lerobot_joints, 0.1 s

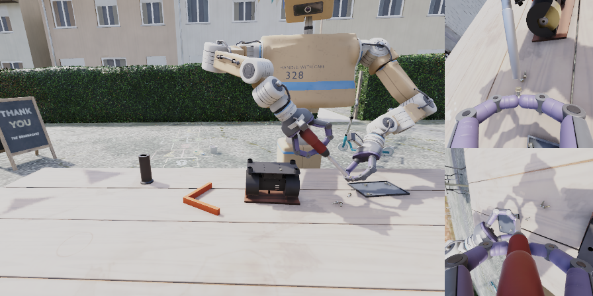R joints 87 24 -102 73 -40 29 -122, 470 -53 158, -3 69 -72, 0 -72 -69, 23, tips 0 -20 130, 0 19 130. L joints 34 28 -60 95 -21 -31 105, 473 48 57, 56 -57 -60, -82 -33 -46, 0, tips 0 8 127, 0 -7 128. Torso joints 507. Base. Camera 1154 -297 366, -96 -7 -28, -7 100 -2
{"right_j1.pos": 87.2, "right_j2.pos": 24.1, "right_j3.pos": -102.3, "right_j4.pos": 73.3, "right_j5.pos": -40.2, "right_j6.pos": 28.7, "right_j7.pos": -121.9, "right_grip.pos": 18, "right_thumb_x.pos": 0.0, "right_thumb_y.pos": -20.2, "right_thumb_z.pos": 129.6, "right_index_x.pos": 0.0, "right_index_y.pos": 19.0, "right_index_z.pos": 130.0, "left_j1.pos": 33.7, "left_j2.pos": 27.8, "left_j3.pos": -60.3, "left_j4.pos": 94.7, "left_j5.pos": -20.6, "left_j6.pos": -31.1, "left_j7.pos": 104.9, "left_grip.pos": 0, "left_thumb_x.pos": 0.0, "left_thumb_y.pos": 7.6, "left_thumb_z.pos": 126.9, "left_index_x.pos": 0.0, "left_index_y.pos": -7.1, "left_index_z.pos": 127.8, "t1.pos": 507.4, "forward.pos": 0.0, "left.pos": 0.0, "turn_left.pos": 0.0}

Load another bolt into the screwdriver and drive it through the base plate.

{"right_j1.pos": 87.0, "right_j2.pos": 23.8, "right_j3.pos": -102.3, "right_j4.pos": 73.0, "right_j5.pos": -40.0, "right_j6.pos": 28.5, "right_j7.pos": -121.8, "right_grip.pos": 6, "right_thumb_x.pos": 0.0, "right_thumb_y.pos": -6.5, "right_thumb_z.pos": 121.8, "right_index_x.pos": 0.0, "right_index_y.pos": -2.1, "right_index_z.pos": 117.9, "left_j1.pos": 31.9, "left_j2.pos": 27.0, "left_j3.pos": -59.0, "left_j4.pos": 94.3, "left_j5.pos": -19.0, "left_j6.pos": -30.4, "left_j7.pos": 107.1, "left_grip.pos": 0, "left_thumb_x.pos": 0.0, "left_thumb_y.pos": -0.8, "left_thumb_z.pos": 121.5, "left_index_x.pos": 0.0, "left_index_y.pos": 7.9, "left_index_z.pos": 115.8, "t1.pos": 507.5, "forward.pos": 0.0, "left.pos": 0.1, "turn_left.pos": 0.0}
